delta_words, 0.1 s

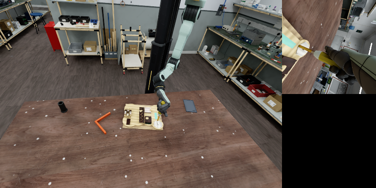R 163 670 533, -54 39 -75, 83 9 -55, 0, tips 81 114 95, 28 41 85, 7 39 70, -16 38 59. Base. Camera 1592, 6 68 73, 100 -9 0

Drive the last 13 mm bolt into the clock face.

R up 4 away 1 tipaway 0t498500501i500500497m500504499r501504499 B500500500
